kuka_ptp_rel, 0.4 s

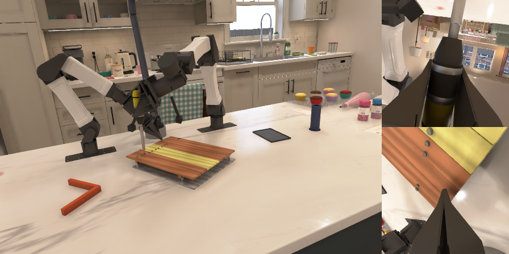R joints 79 -24 153 11 100 -80, 184 -34 53, 29 59 -75, -31 -69 -66, 0. L joints 47 18 87 27 34 -38, 286 -132 194, -33 -86 -38, 93 -37 2, 32. Camera 1169 -317 412, -88 38 -30, 41 91 -7

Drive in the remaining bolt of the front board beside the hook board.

L: PTP_REL {A1 0.03, A2 0.54, A3 0.12, A4 -0.40, A5 0.33, A6 0.20}
L: GRIP(21.7)
